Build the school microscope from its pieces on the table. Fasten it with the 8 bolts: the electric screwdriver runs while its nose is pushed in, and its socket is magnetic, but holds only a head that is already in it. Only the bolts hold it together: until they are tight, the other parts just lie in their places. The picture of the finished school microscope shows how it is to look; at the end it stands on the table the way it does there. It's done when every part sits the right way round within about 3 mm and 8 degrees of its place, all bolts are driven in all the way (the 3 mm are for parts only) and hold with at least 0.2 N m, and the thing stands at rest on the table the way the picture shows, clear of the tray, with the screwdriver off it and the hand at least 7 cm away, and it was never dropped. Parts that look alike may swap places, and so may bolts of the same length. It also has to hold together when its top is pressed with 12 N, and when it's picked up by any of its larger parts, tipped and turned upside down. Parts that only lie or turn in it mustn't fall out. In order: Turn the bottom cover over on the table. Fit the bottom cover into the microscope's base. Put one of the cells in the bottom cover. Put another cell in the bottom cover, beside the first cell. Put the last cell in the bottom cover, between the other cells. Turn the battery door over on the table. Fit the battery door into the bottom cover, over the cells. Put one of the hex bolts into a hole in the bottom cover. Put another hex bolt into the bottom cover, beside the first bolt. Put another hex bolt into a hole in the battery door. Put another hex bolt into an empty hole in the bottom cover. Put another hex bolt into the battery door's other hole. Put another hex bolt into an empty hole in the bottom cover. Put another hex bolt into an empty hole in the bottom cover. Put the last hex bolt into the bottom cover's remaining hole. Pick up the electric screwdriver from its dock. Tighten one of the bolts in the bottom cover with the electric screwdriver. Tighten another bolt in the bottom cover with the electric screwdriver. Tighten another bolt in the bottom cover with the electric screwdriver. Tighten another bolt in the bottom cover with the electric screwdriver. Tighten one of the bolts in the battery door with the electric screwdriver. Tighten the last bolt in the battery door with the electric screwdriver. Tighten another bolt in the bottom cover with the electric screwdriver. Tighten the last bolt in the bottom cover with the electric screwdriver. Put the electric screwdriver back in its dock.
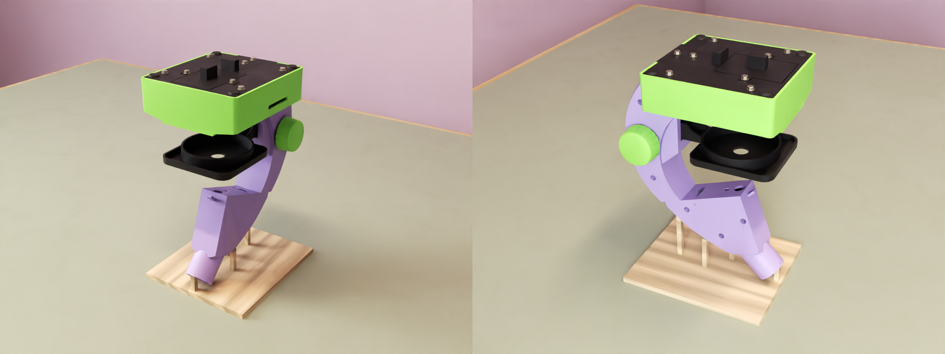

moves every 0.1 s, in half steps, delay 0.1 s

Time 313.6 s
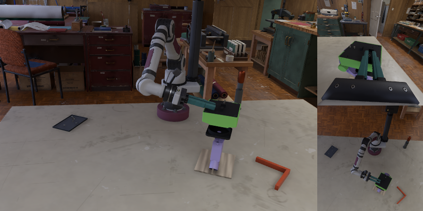C524 R555602489596522484483500401010

hold
hold
hold
hold
hold
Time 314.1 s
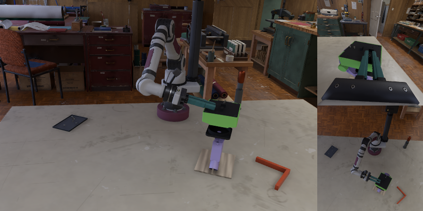C524 R555602489596522484483500401010

hold
hold
hold
hold
hold
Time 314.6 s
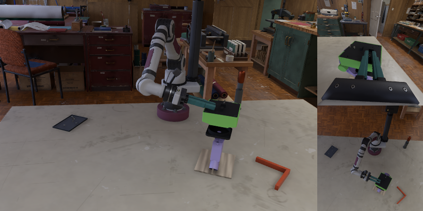C524 R555602489596522484483500401010

hold
hold
hold
hold
hold
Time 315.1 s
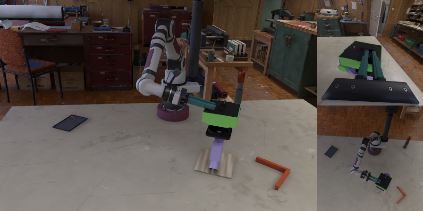C524 R555602489596522484483500401010

hold
hold
hold
hold
hold
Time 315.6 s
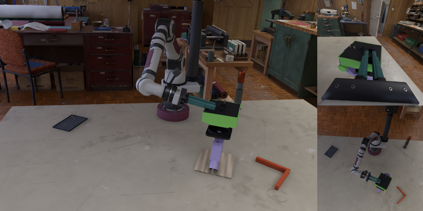C524 R555602489596522484483500401010

hold
hold
hold
hold
hold
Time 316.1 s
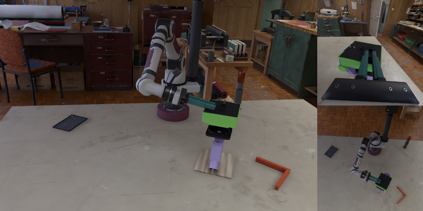C524 R555602489596522484483500401010

hold
hold
hold
hold
hold
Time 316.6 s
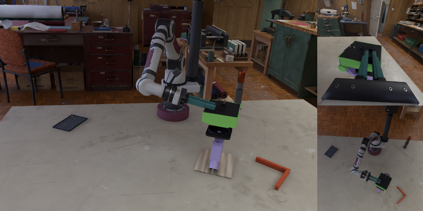C524 R555602489596522484483500401010

hold
hold
hold
hold
hold
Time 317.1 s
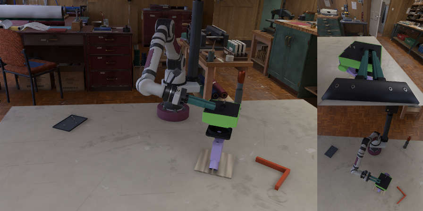C524 R555602489596522484483500401010

hold
hold
hold
hold
hold
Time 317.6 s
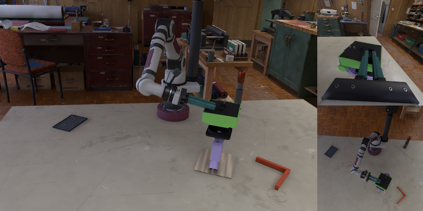C524 R555602489596522484483500401010

hold
hold
hold
hold
hold
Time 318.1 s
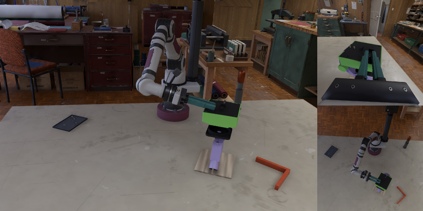C524 R555602489596522484483500401010

hold
hold
hold
hold
R500496500
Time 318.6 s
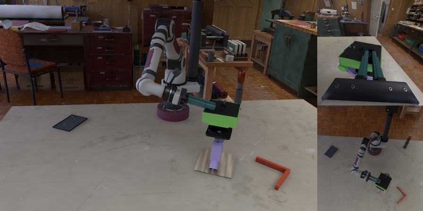C524 R555602489596522484483500401010

R500490500
R497482499
R493476499501502502500
R478480494502506504500
R459488492501510508500
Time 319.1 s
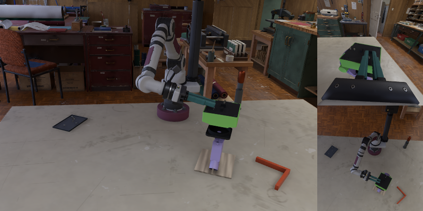C524 R554598488596523483483500401010

R437504486501514513500
R417520484504520518500
R404534485504522520500
R397540489505524522505
R394542492506524524500
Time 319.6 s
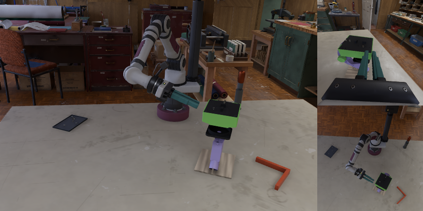C524 R537601485590534471470499405010

R392542497508526523500
R392542502510526522500
R390542507510524522500
R392542513510524522500
R392542517512524521500
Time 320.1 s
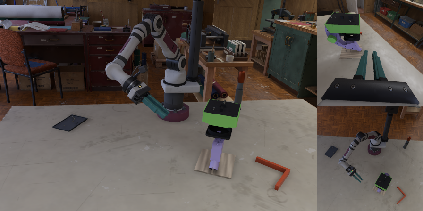C524 R509612484574551457451498413015

R394542523513524520500
R394540527513524520505
R396540533515524520500
R398540536515524520500
R400542540517524519500
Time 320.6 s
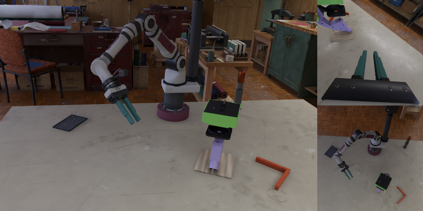C524 R482622489555567450434497425020

R399540544517524519500
R402540550518524516500
R404538555518524516500
R406538559520524515500
R408538564520524515504
